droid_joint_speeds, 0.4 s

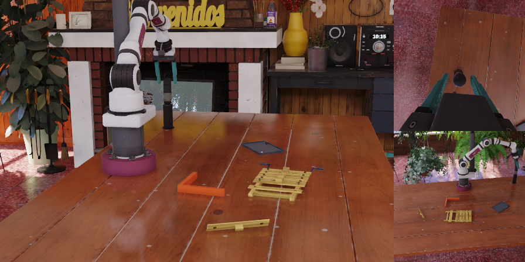R joints -92 44 64 -17 64 -17, -22 579 198, -1 31 -95, 100 4 0, 55. Camera 556 -1611 514, -20 95 -23, 98 20 -1

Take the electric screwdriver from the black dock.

[0.00, 0.12, 0.18, 0.11, -0.36, 0.11, 0.31]
